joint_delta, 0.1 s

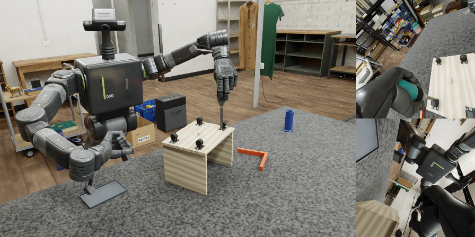R joints 82 37 -85 54 -14 104 -3, 511 -132 176, 8 98 -15, -99 10 8, 2, tips 18 35 106, 18 60 108, 6 43 74, -10 40 66, -21 39 59. L joints 127 43 -109 83 105 -60 9, 599 205 306, 1 3 -100, -87 50 1, 27, tips 15 -21 124, 24 -63 125, 6 -63 125, -11 -43 56, -22 -42 51. Torso joints 222. Base. Camera 1324 -484 600, -78 52 -35, 57 82 -4

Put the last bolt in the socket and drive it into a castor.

R500500500501500500500500t500500500i500500500m500500500r500500500l500500500 L497501498503499502502485t501475493i498511496m499511495r500500500l500500500 B500500500
